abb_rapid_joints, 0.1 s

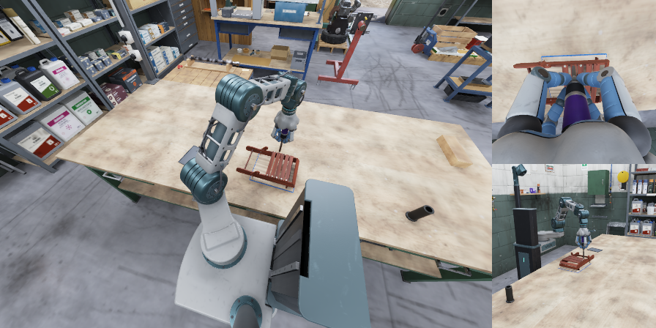R joints 54 65 31 83 2 65 110, -67 -524 185, -2 -2 -100, -63 78 0, 20, tips 0 -19 155, 19 0 155, 0 20 155, -19 0 154. Torso joints 570. Base. Head -75 54. Camera -41 92 773, 15 -57 -81, -97 -26 0
MoveAbsJ [54.4,64.8,31.0,82.7,1.7,64.8,110.1], vmax, fine, tool0;
g_MoveTo 20.1;
Set_thumb [0.0,-19.3,155.2];
Set_index [19.4,0.0,155.4];
Set_middle [0.0,19.8,155.3];
Set_ring [-19.0,0.0,154.2];
Set_torso [570.3];
Set_base [0.0,0.0,0.0];
Set_head [-75.0,54.0];

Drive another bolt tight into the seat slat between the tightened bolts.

MoveAbsJ [54.2,65.1,31.2,83.1,1.7,64.2,110.1], vmax, fine, tool0;
g_MoveTo 4.7;
Set_thumb [1.0,4.7,140.2];
Set_index [-19.6,-9.0,125.4];
Set_middle [5.0,-12.2,133.3];
Set_ring [14.0,-9.0,130.2];
Set_base [0.1,0.0,0.0];
